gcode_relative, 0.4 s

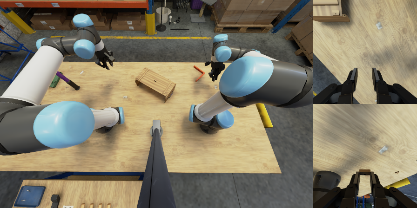R 406 -460 151, -37 -27 -89, 57 -82 1, 21. L 427 341 259, 1 0 -100, -84 54 -1, 30. Camera -103 0 839, 38 0 -93, 1 -100 0

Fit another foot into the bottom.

T1 G91 G1 X-4.1 Y87.5 Z13.3 A0.0 B-0.1 C6.0 S0.0
